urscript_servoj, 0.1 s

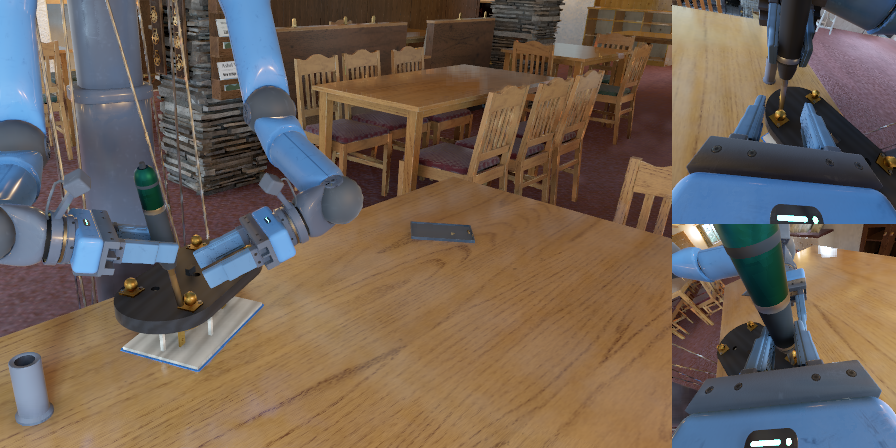R joints 17 15 79 75 -102 97, 528 -135 212, 9 96 -27, 99 -13 -10, 30. L joints -10 27 57 68 -90 86, 532 -72 164, -21 -91 -37, -98 20 6, 50. Torso joints 724. Base. Camera 1291 -403 573, -74 55 -38, 58 81 3
servoj([0.3044, 0.2587, 1.3814, 1.3110, -1.7882, 1.6902]) # right
rq_move(175) # right
servoj([-0.1735, 0.4631, 0.9910, 1.1803, -1.5773, 1.5078]) # left
rq_move(118) # left
set_torso([0.724])
set_base([0.000, 0.000, 0.0000])

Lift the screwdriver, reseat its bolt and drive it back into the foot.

servoj([0.2982, 0.2507, 1.4130, 1.2905, -1.7883, 1.7067]) # right
rq_move(255) # right
servoj([-0.1733, 0.4610, 0.9955, 1.1804, -1.5780, 1.5100]) # left
